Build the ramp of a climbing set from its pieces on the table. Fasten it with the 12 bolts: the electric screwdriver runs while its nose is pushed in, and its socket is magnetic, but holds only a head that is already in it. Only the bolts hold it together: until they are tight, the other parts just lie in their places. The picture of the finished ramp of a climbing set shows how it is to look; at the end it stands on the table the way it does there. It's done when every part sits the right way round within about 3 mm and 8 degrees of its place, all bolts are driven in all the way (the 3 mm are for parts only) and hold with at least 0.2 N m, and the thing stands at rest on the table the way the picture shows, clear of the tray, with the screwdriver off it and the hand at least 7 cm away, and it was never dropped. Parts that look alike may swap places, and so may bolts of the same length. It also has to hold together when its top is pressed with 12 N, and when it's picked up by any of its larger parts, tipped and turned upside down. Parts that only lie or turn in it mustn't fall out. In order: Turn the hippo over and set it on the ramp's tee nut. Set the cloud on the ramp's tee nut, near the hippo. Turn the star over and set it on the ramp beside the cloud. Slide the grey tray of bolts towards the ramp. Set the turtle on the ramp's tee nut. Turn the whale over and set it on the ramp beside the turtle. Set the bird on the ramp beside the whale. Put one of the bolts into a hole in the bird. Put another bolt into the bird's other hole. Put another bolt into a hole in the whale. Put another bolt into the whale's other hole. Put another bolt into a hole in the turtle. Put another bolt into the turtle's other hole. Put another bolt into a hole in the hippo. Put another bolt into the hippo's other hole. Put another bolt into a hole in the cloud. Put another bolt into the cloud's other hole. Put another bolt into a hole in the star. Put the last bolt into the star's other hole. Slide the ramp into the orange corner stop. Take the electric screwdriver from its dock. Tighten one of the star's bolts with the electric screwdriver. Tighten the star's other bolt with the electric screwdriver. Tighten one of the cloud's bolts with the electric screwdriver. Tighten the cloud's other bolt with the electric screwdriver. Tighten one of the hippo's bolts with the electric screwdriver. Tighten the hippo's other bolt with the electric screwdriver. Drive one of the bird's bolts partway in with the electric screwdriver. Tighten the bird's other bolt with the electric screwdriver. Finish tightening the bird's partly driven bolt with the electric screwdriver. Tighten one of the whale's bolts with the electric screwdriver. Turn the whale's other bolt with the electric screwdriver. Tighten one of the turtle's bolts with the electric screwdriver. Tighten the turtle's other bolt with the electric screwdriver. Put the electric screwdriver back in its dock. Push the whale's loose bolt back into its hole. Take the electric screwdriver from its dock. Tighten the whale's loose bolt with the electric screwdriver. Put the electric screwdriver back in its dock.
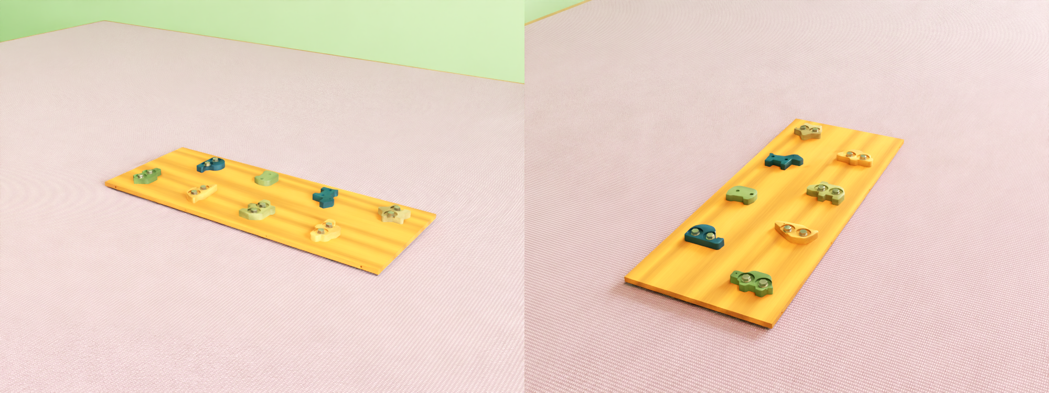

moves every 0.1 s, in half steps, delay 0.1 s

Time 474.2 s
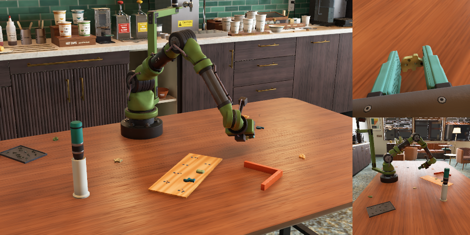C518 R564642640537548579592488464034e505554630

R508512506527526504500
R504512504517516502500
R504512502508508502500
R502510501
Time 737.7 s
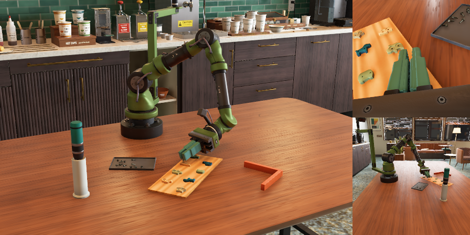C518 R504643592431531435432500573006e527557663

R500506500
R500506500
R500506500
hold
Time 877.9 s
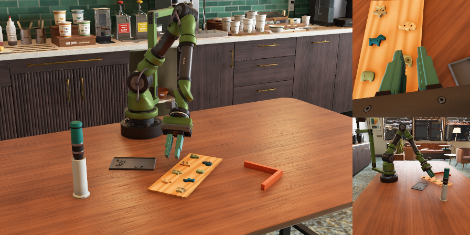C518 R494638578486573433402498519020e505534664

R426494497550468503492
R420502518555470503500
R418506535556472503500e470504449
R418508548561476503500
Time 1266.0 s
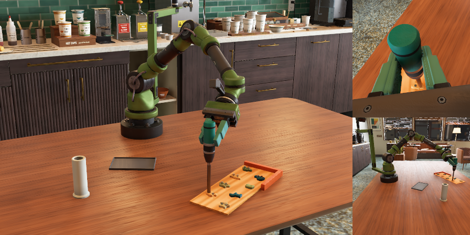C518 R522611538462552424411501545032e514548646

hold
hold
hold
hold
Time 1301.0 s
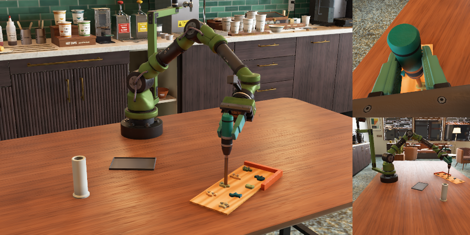C518 R536611551462551423411501545032e518548654

hold
R499512502
hold
R499514502
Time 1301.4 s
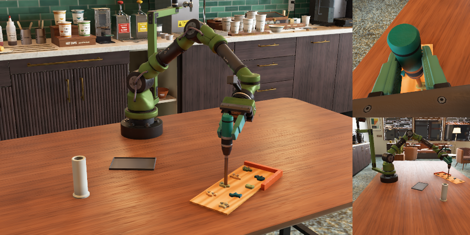C518 R536611551462551423411501545032e517548654

hold
hold
hold
hold
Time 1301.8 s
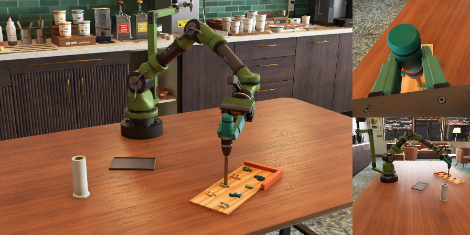C518 R536611551462551423411501545032e518548653

hold
hold
hold
hold
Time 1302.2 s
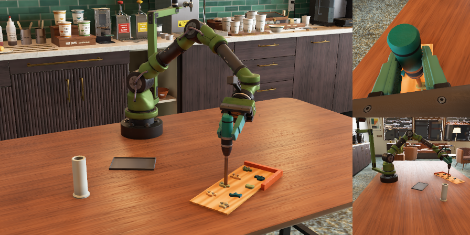C518 R536611551462551423411501545032e518548653

hold
hold
hold
hold
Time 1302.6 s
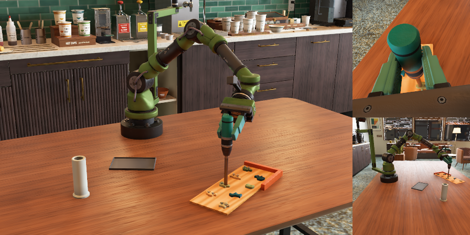C518 R536611551462551423411501545032e518548653

hold
hold
hold
hold
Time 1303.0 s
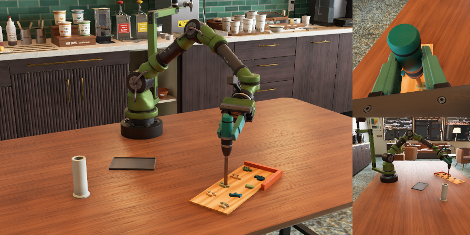C518 R536611551462551423411501545032e518548653

hold
hold
hold
hold
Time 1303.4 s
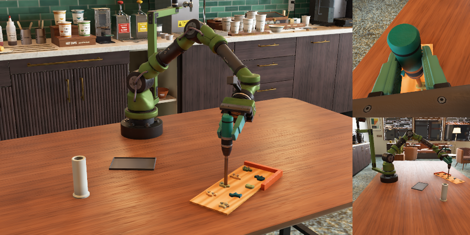C518 R536611551462551423411501545032e518548653

hold
hold
hold
hold
hold
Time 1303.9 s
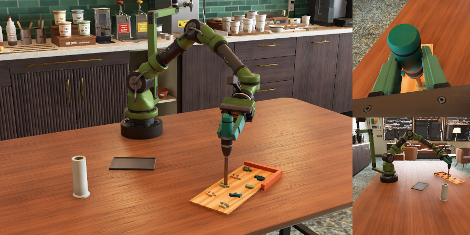C518 R536611551462551423411501545032e518548653

hold
hold
hold
hold
hold
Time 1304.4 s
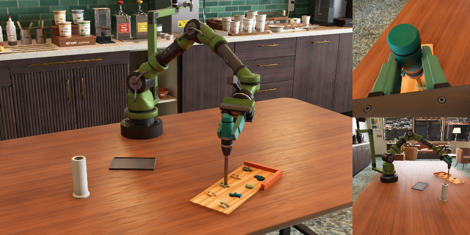C518 R536611551462551423411501545032e518548653

hold
hold
hold
hold
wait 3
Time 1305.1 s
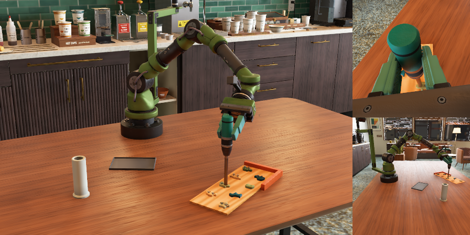C518 R536611551462551423411501545032e518548653

hold
hold
hold
hold
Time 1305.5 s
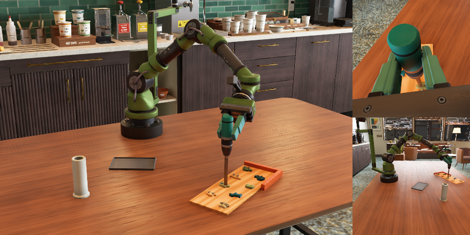C518 R536611551462551423411501545032e518548653

hold
hold
hold
hold
hold
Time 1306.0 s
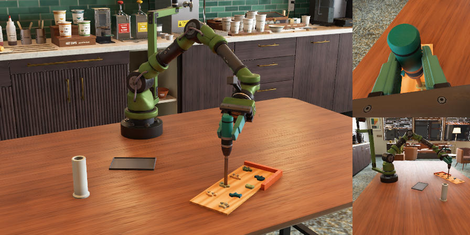C518 R536611551462551423411501545032e518548653

hold
hold
hold
hold
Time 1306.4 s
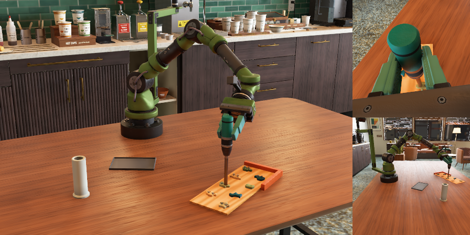C518 R536611551462551423411501545032e518548653

hold
hold
hold
hold
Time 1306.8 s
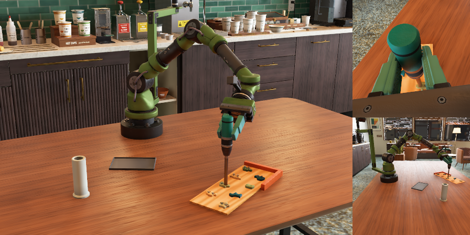C518 R536611551462551423411501545032e518548653

hold
hold
hold
hold
